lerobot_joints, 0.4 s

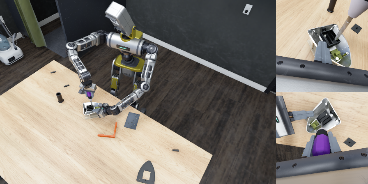R joints 98 24 -101 79 99 -85 43, 511 -106 973, -1 1 -100, 18 -98 -1, 32. L joints 54 8 -55 46 106 -61 99, 553 -61 853, 0 -87 -49, -100 0 0, 0. Torso joints 417. Base. Camera 1345 524 2222, -62 -19 -76, -35 94 5
{"right_j1.pos": 98.3, "right_j2.pos": 24.3, "right_j3.pos": -100.8, "right_j4.pos": 79.2, "right_j5.pos": 99.3, "right_j6.pos": -84.6, "right_j7.pos": 43.4, "right_grip.pos": 29, "left_j1.pos": 54.1, "left_j2.pos": 7.8, "left_j3.pos": -55.0, "left_j4.pos": 45.7, "left_j5.pos": 105.5, "left_j6.pos": -61.2, "left_j7.pos": 98.8, "left_grip.pos": 0, "t1.pos": 416.6, "forward.pos": 0.0, "left.pos": 0.0, "turn_left.pos": 0.0}

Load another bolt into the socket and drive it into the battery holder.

{"right_j1.pos": 97.8, "right_j2.pos": 24.4, "right_j3.pos": -101.0, "right_j4.pos": 79.3, "right_j5.pos": 98.8, "right_j6.pos": -84.0, "right_j7.pos": 43.5, "right_grip.pos": 20, "left_j1.pos": 53.7, "left_j2.pos": 7.2, "left_j3.pos": -54.7, "left_j4.pos": 44.0, "left_j5.pos": 105.7, "left_j6.pos": -61.3, "left_j7.pos": 97.3, "left_grip.pos": 0, "t1.pos": 416.5, "forward.pos": 0.0, "left.pos": 0.0, "turn_left.pos": 0.0}
